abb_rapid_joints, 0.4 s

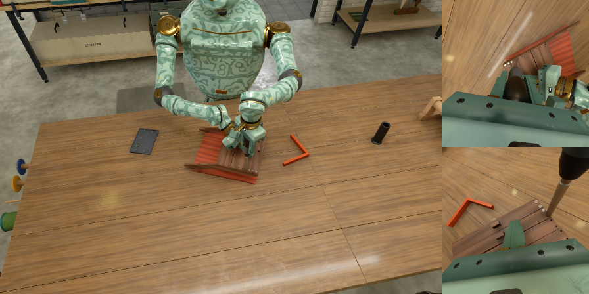R joints 70 3 -66 80 -146 61 -14, 577 162 92, 34 69 -64, 90 -44 0, 0. L joints 99 13 -61 54 125 -142 -138, 648 145 216, 0 0 -100, -76 -65 0, 34. Torso joints 226. Base. Camera 1370 120 1068, -64 -6 -77, -10 99 0
T_ROB_R: MoveAbsJ [69.6,3.1,-66.2,80.5,-146.1,61.0,-13.6], vmax, fine, tool0;
T_ROB_R: g_MoveTo 0.0;
T_ROB_L: MoveAbsJ [99.1,13.0,-61.2,54.2,124.9,-142.0,-137.7], vmax, fine, tool0;
T_ROB_L: g_MoveTo 34.0;
Set_torso [226.2];
Set_base [0.0,0.0,0.0];

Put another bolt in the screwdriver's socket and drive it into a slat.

T_ROB_R: MoveAbsJ [69.6,3.1,-66.1,80.2,-145.9,61.0,-13.8], vmax, fine, tool0;
T_ROB_R: g_MoveTo 4.2;
T_ROB_L: MoveAbsJ [98.3,12.9,-60.8,54.2,123.7,-141.3,-138.5], vmax, fine, tool0;
T_ROB_L: g_MoveTo 0.0;
Set_base [0.0,-0.1,0.0];
